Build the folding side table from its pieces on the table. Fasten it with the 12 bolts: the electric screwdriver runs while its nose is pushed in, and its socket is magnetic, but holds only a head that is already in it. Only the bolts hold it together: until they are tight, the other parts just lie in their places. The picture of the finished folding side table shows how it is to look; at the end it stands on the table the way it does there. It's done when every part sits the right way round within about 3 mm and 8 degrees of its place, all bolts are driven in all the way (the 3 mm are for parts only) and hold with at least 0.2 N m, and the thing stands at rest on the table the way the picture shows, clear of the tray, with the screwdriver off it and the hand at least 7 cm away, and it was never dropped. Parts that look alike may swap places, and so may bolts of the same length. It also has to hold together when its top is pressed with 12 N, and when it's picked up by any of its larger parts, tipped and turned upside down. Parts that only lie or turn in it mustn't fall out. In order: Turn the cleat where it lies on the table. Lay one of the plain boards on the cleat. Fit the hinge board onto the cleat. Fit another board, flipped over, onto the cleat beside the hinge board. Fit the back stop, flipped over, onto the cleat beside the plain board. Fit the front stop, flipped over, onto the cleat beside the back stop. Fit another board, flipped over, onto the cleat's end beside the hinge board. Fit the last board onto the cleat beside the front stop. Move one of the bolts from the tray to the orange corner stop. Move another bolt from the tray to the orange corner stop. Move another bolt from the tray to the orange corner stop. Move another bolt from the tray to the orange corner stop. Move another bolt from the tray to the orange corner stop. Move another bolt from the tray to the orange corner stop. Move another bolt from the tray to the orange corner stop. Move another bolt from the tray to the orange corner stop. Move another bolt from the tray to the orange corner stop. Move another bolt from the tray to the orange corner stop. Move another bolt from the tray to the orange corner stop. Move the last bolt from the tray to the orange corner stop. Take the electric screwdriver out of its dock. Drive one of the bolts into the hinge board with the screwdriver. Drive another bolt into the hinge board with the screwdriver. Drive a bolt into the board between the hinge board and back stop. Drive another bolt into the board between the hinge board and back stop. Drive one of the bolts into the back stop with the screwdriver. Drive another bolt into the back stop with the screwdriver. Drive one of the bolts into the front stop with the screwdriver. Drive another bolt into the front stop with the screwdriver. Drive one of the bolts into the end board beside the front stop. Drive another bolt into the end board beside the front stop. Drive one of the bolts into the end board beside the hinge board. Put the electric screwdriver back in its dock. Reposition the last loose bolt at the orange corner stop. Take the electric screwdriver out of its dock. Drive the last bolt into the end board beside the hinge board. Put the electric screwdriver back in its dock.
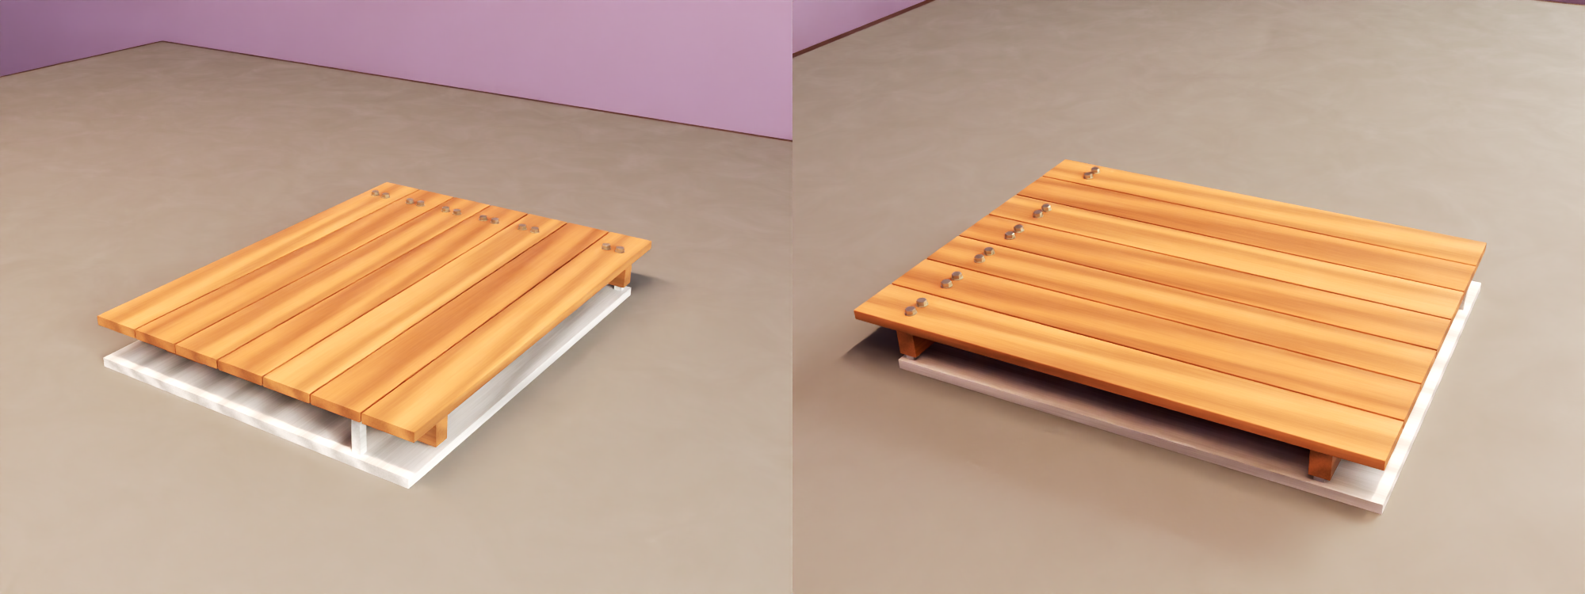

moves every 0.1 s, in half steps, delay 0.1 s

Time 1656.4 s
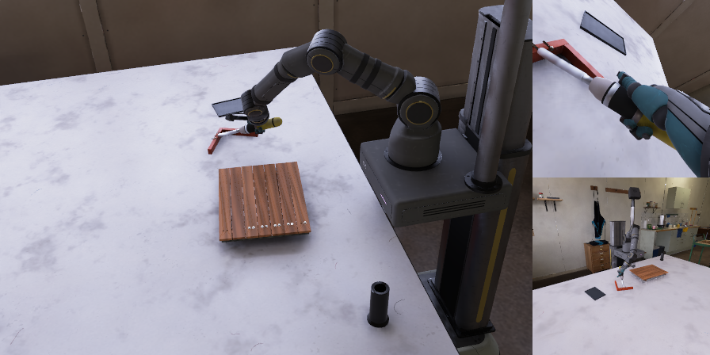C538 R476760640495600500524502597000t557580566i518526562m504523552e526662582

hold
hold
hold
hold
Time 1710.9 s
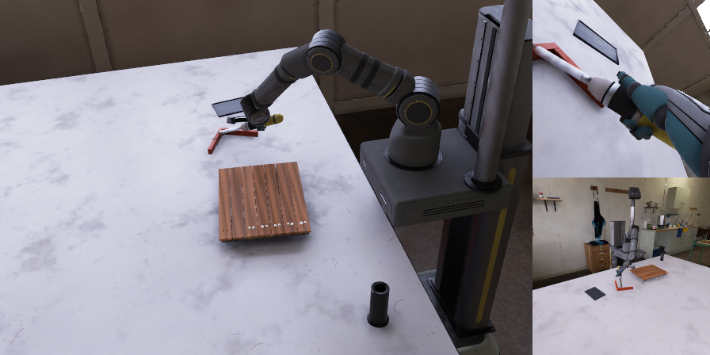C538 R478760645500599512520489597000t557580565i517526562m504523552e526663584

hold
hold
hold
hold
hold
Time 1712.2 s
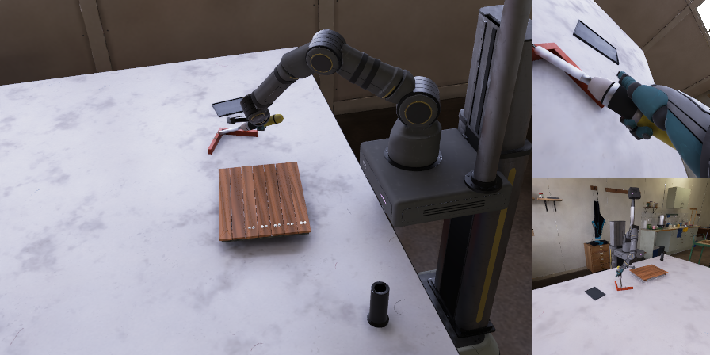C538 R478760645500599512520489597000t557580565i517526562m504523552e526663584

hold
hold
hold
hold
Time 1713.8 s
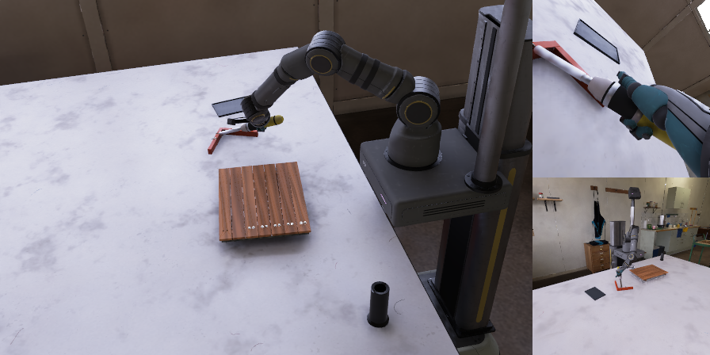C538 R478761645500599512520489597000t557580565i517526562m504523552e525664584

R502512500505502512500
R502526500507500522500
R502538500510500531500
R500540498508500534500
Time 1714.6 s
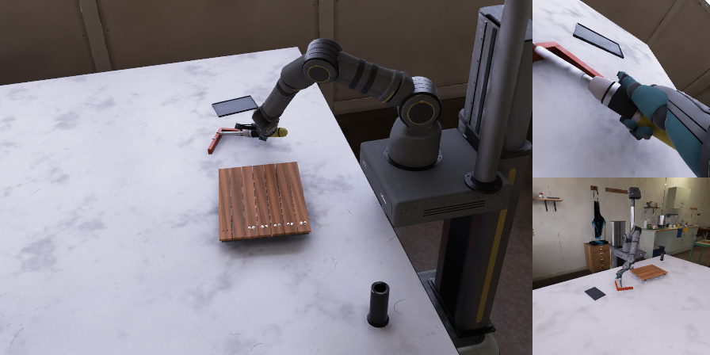C538 R478768644478597511525495597000t557580565i517526562m504523552e523667578

R495494492465504510500
hold
hold
hold
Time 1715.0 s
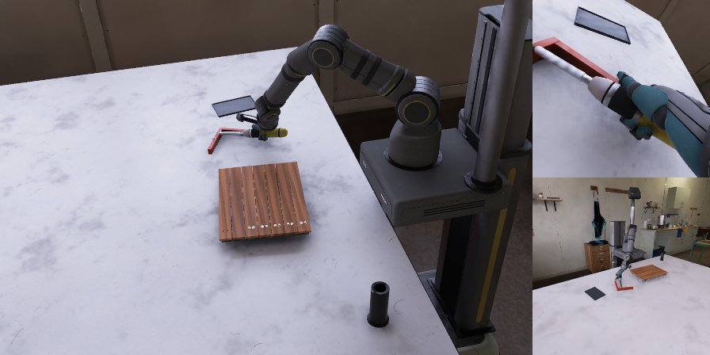C538 R477768643473596494527513595000t557580565i517526562m504523552e528662589

hold
hold
hold
hold
hold
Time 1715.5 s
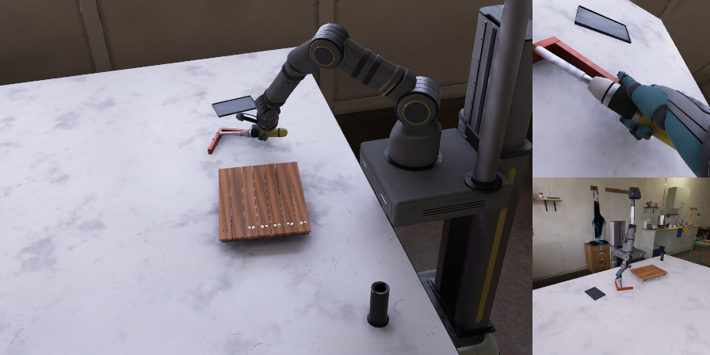C538 R477768643473596494527514595000t557580566i517526562m504523552e528662589

hold
hold
hold
hold
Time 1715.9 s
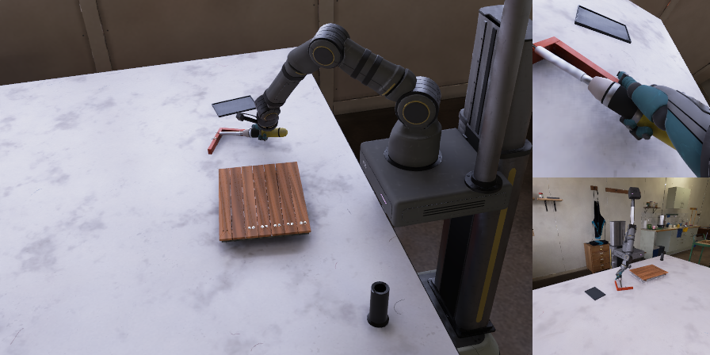C538 R477768643473596494527514595000t557580566i517526562m504523552e528662589

hold
hold
hold
hold
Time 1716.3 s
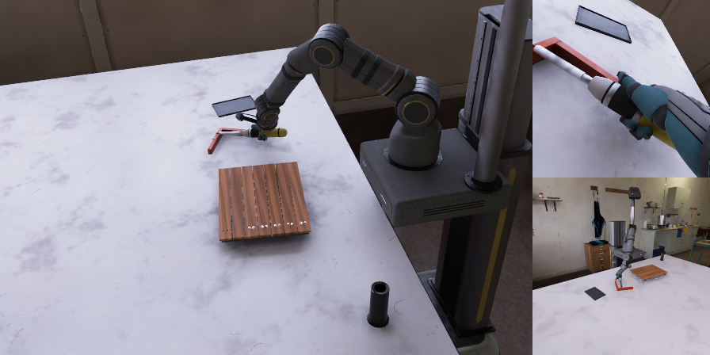C538 R477768643473596494527514595000t557580565i517526562m504523552e528662589

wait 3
R502498500
R506496498
R508494497
R510488497
R510476497
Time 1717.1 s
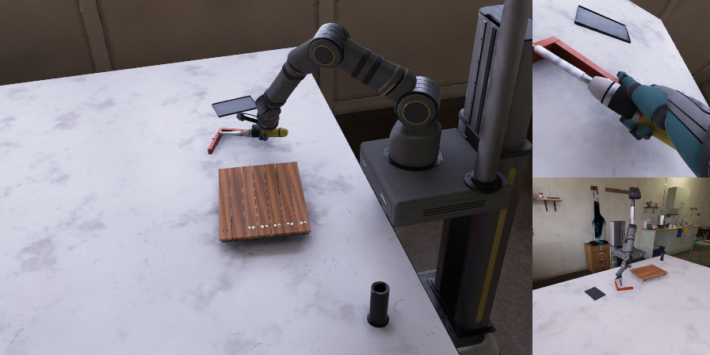C538 R478768642473596494527514595000t557580566i517526562m504523552e528661588

R508464499
R508458499
R506460500
R504472500
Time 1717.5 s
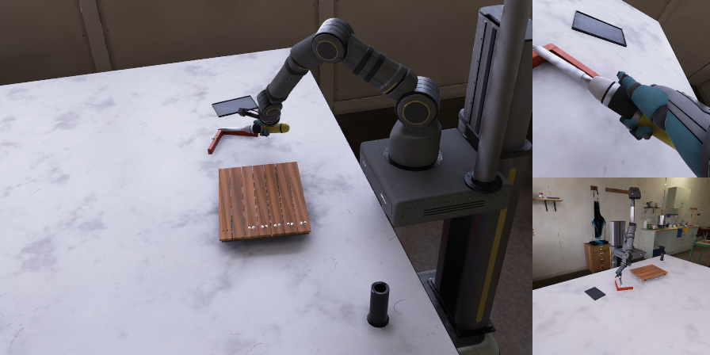C538 R479763642473596494527514595000t557580566i517526562m504523552e530658588

hold
hold
hold
hold
hold
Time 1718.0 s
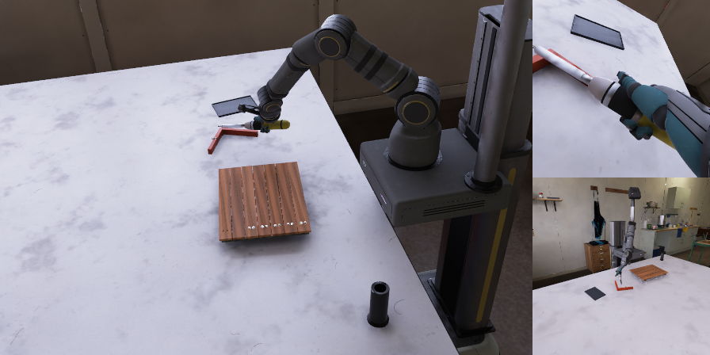C538 R479761642473596494527514595000t557580566i517526562m504523552e532656588

hold
hold
hold
hold
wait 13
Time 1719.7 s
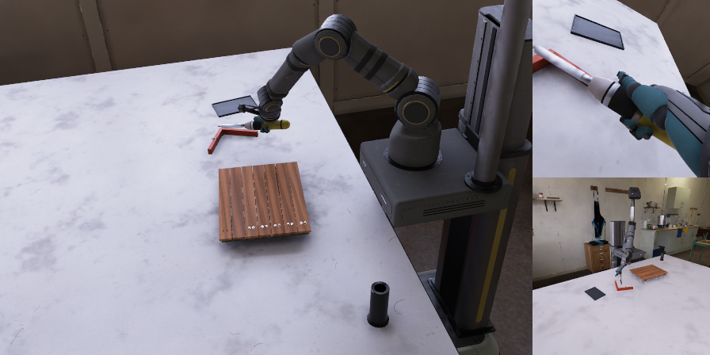C538 R479761642473596494527514595000t557580566i517526562m504523552e532656588

hold
hold
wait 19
R500492498
R498486496502498500500
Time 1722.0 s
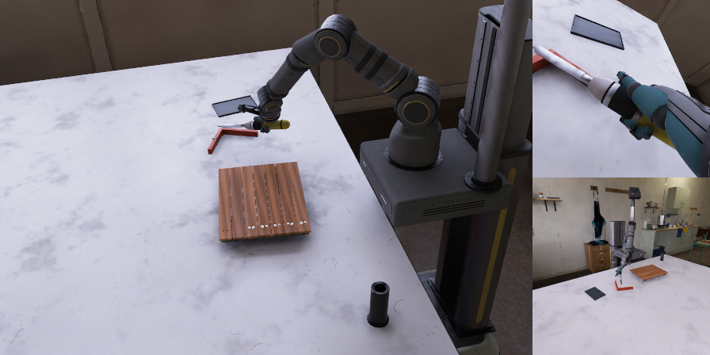C538 R479761642473596494527514595000t557580566i517526562m504523552e532656588

R495476486502490496500
R490468473505480492500
R485464459505470486500
R478464447509462481500
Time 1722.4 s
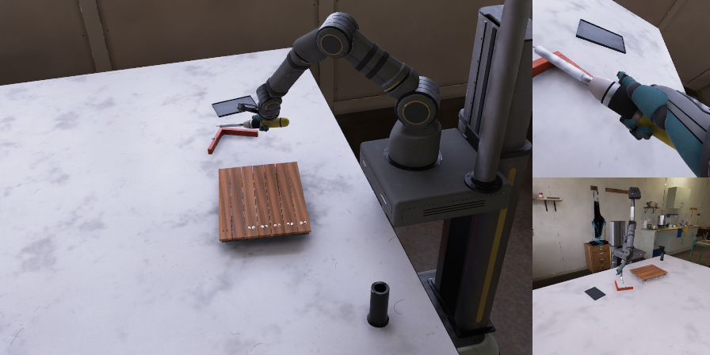C538 R478757639476597494520511597000t557580566i517526562m504523552e533653586

R474468440508456477500e513480483
R472470436510454477500
R469472434510452477500
R469474432510450477500
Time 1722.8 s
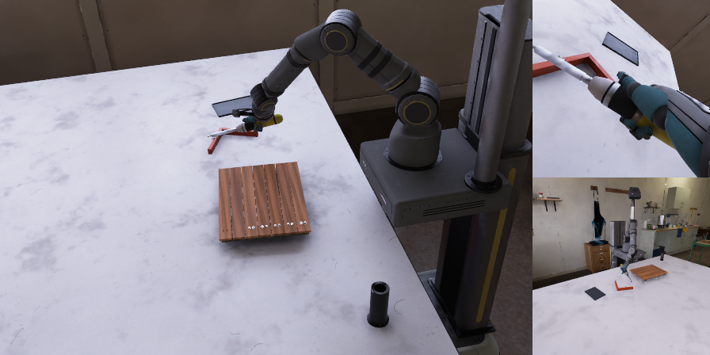C538 R474752629490599494497505600000t557580566i517526562m504523552e535650583

R469472430510450475500
R469468430510450475500
R469464428512450475500
R471464428512450475500
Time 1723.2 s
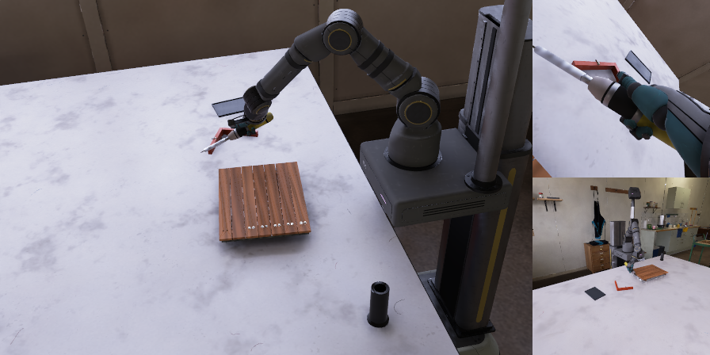C538 R470748619504600499471502596000t557580566i517526562m504523552e536649579

R471464426514450475500
R469464424514450473500
R469462422514448473500
R466462420514448473500
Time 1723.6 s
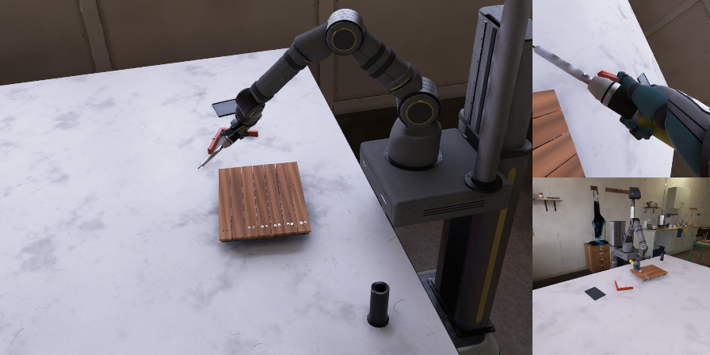C538 R466743607517598509447501585000t557580566i517526562m504523552e536648576

R466460418516446473500
R466460414516444471500
R466460412518444471500
R466462410518442469500
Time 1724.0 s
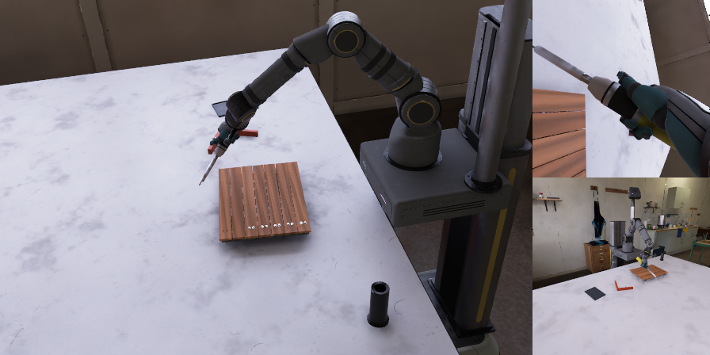C538 R461737595527593524425504566000t557580566i517526562m504523552e536648572

R464462406518442469500
R461464402520442469500e482520477
R461468398520440469500
R463470396522440468500
